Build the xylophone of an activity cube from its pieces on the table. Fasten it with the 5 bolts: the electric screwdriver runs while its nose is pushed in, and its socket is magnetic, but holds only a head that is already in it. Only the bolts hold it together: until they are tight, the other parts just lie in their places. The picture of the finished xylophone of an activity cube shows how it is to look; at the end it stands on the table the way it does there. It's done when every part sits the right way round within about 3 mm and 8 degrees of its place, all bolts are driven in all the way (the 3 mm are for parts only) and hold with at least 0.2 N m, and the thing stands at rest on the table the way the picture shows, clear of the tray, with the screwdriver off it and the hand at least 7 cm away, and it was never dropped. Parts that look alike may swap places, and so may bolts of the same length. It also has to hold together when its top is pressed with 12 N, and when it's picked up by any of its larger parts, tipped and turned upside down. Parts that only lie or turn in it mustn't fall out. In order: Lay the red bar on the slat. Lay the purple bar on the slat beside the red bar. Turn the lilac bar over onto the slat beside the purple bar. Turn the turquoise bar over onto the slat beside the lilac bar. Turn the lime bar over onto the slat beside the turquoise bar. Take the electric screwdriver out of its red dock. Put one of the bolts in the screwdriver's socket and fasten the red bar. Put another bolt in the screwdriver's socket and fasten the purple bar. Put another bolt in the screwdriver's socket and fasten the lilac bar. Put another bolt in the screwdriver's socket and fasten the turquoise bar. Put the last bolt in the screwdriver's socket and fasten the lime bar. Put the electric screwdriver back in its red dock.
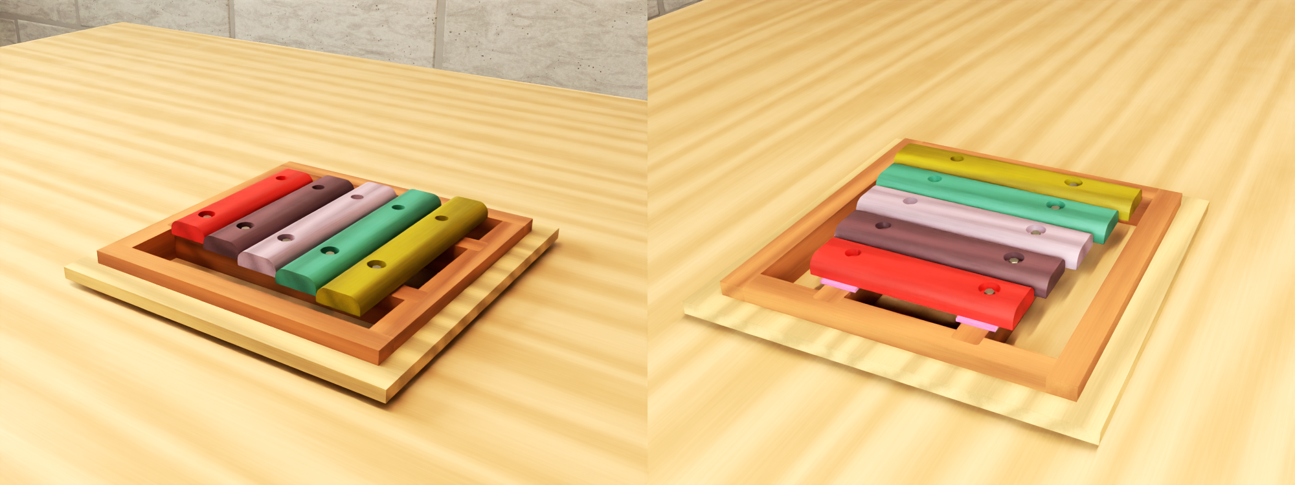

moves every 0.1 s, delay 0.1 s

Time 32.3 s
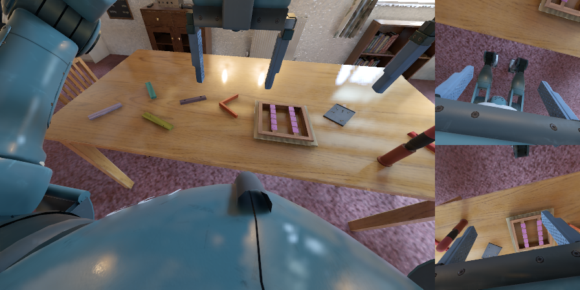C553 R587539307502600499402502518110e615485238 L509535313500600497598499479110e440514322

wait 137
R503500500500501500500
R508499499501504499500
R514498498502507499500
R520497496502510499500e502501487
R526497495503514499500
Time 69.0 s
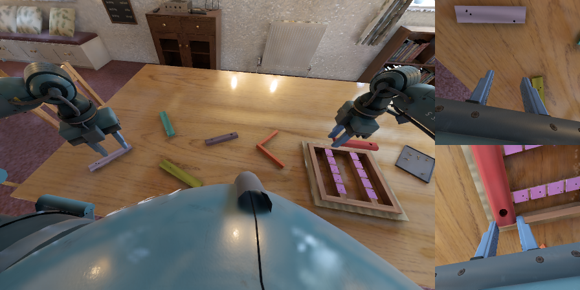C553 R601602331500600502482502402031e625553259 L422591317501600498587500550046e368536263

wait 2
R500503500
R499507500
R499513500
R499515501
R499513501
R499509500
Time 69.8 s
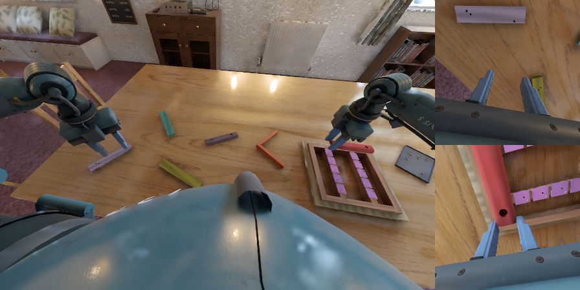C553 R601607331500600502482502402031e625556259 L422591317501600498587500550046e368536263

R499505500
R500502500
hold
hold
hold
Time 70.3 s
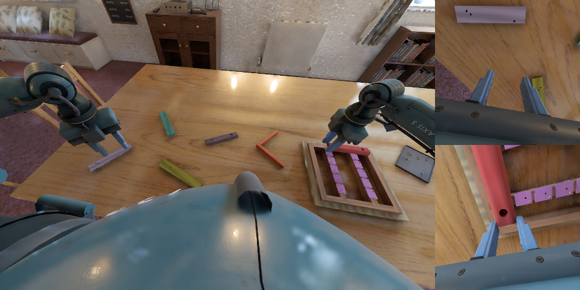C553 R601609331500600502482502402031e625556259 L422591317501600498587500550046e368536263

hold
R500501500
R500506499
R500510498500501500500
R501511498
R501510499
R500508500
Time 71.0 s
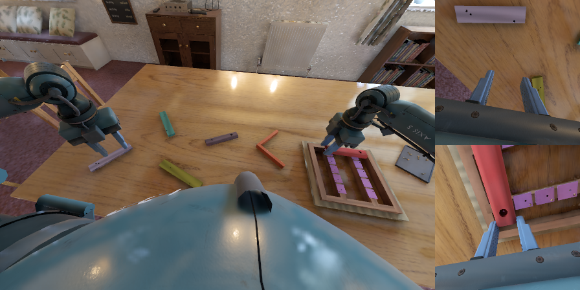C553 R601614331500600502481502402031e625557258 L422591317501600498587500550046e368536263

R500506500
R500504500
R500503500
R500503500
R500502500
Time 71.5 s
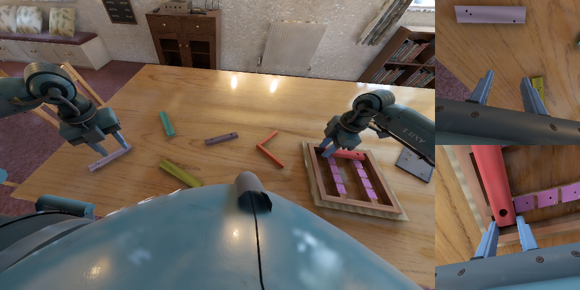C553 R601616331500600502482502402031e624558258 L422591317501600498587500550046e368536263

R500502499
hold
R500501501
hold
R500501501
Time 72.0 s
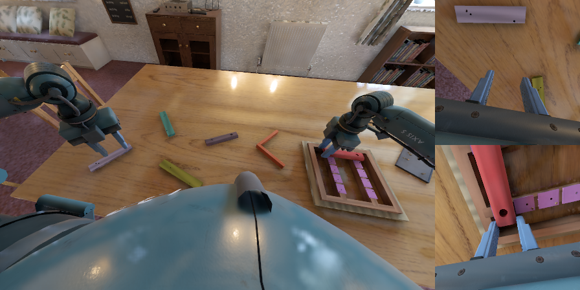C553 R601617331500600502481502402031e624559258 L422591317501600498587500550046e368536263

hold
R500501500
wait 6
R500499501
hold
R500499500
R500500499500500501500
R500501499
R500501500500500500500
R499501501
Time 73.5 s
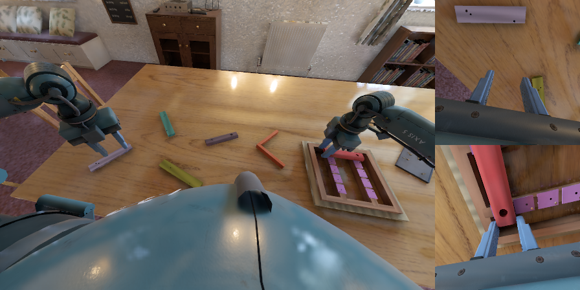C553 R601617330499600502481502402031e624559258 L422591317501600498587500550046e368536263

hold
R500500501
hold
R501500500
hold
R500501500
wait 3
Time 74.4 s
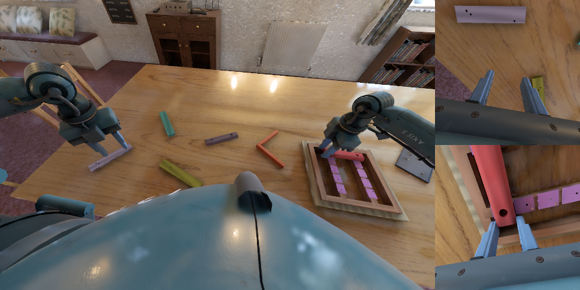C553 R601617330500600502481502402031e624559258 L422591317501600498587500550046e368536263

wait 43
R500500501500500500514
R500500501500500500509
hold
hold
hold
hold
R499496500
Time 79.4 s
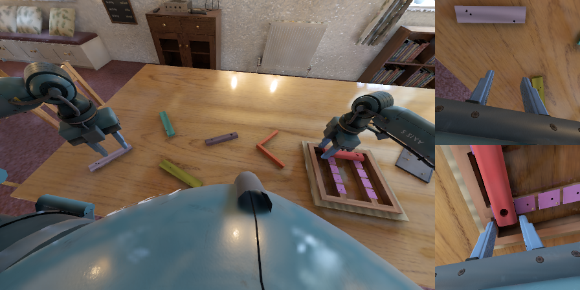C553 R601617331499600502481502402040e624559258 L422591317501600498587500550046e368536263

R498490500
R497483500500500500506
R497479500
R495479501500497500500
R491483503500492500500
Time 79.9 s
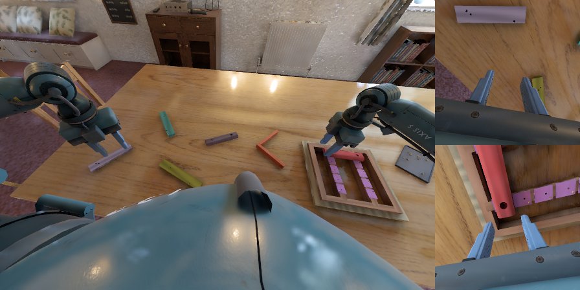C553 R600609331499600502482502402046e625556259 L422591317501600498587500550046e368536263

R485488505500483500500
R479494507500474500500
R475499509500467500500
R474502510501464500500
R474503509501464500500
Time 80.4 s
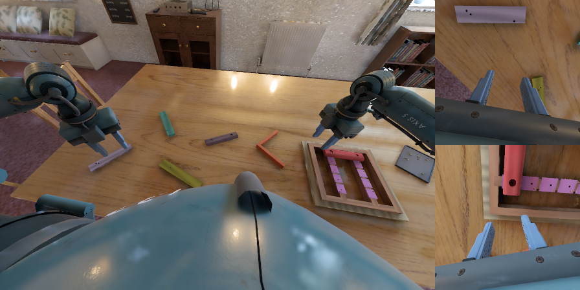C553 R589605334499600502526502403046e621556266 L422591317501600498587500550046e368536263

R473502509501464500500
R473502510500463500500
R473502510500463500500
R474503510501463500500
R474503511501464500500
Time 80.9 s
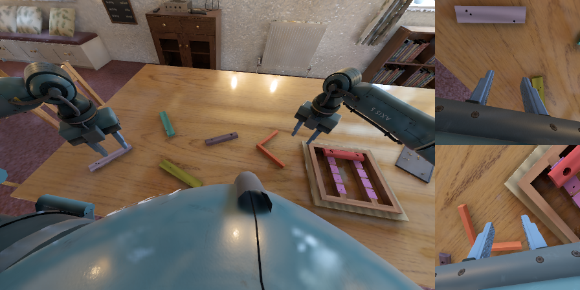C553 R574606339497600501581503442046e614557276 L422591317501600498587500550046e368536263

R474502511501464500500
R473502510501463500500
R474502509501464500500
R473502510500463500500
R474502510500464499500
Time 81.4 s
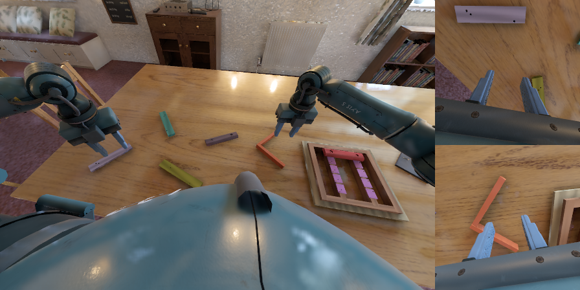C553 R560608344497600500600503507046e605556285 L422591317501600498587500550046e368536263

R473501509501464500500
R473501509501463500500
R473502510500464500500
R473502510500464500500
R474502509500463500500
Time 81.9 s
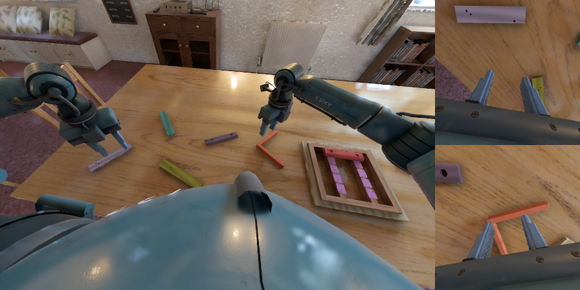C553 R545609349498600498573503568046e593555293 L422591317501600498587500550046e368536263

R474502509501463500500
R474502510501464500500
R473502510500464500500
R473502510500464500500
R475502509500466500500
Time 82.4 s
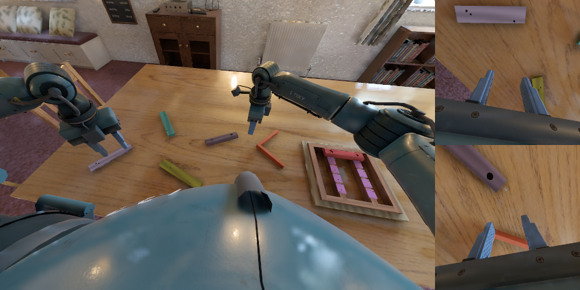C553 R531610354499600497512503599046e580552299 L422591317501600498587500550046e368536263

R479502508500470500500
R484502507501476500500
R489501505501484500500
R494500502500491500500
hold
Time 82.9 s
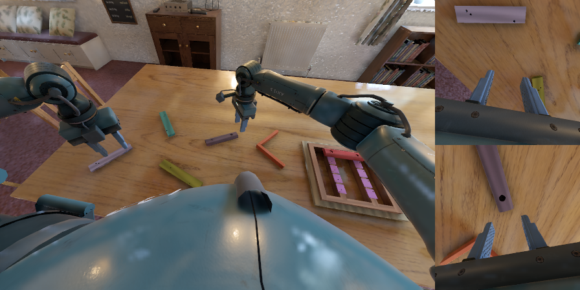C553 R523611357500600498468503595046e571551302 L422591317501600498587500550046e368536263

hold
hold
hold
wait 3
R500502500
R501507500
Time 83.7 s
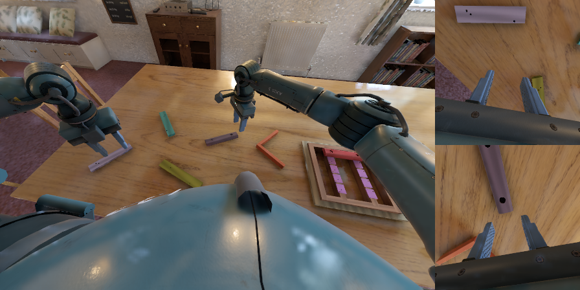C553 R523611357500600497467503594046e571551302 L422591317501600498587500550046e368536263

R501513500
R501517499
R501519499
R501517500
R500513500500499500500
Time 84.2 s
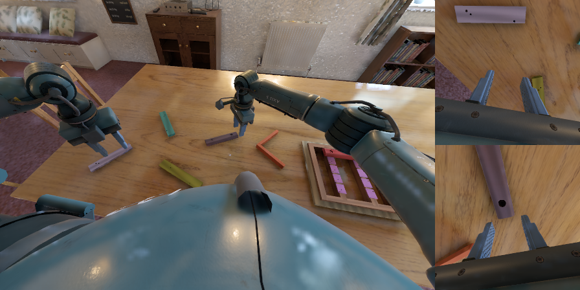C553 R523619357500600497467503594046e571555301 L422591317501600498587500550046e368536263

R500509500
R500507500
R500506500
R500504500
R500503500
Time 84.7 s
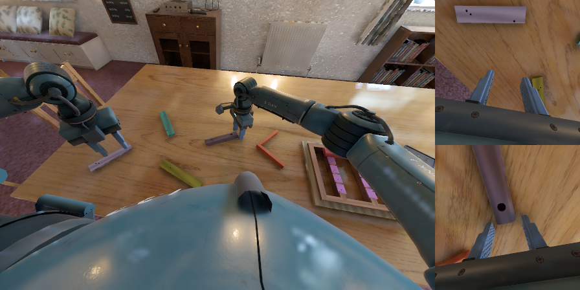C553 R523623357501600497466503594046e570557301 L422591317501600498587500550046e368536263

R500502500
hold
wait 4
R500500500500500500460
R500500500500500500460
R500500500500500500460
